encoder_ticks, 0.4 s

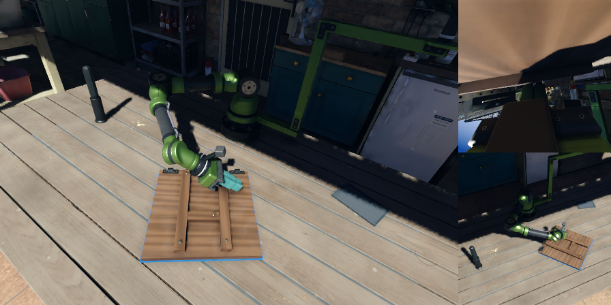R joints 47 90 80 105 -60 81 69, 305 175 32, -52 63 -57, -78 -63 0, 6. Camera 792 431 593, -67 -40 -62, -57 82 8
2578,3068,2954,3238,1368,2975,2834,6

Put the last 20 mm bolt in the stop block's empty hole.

2560,3005,2986,3246,1350,2990,2870,0
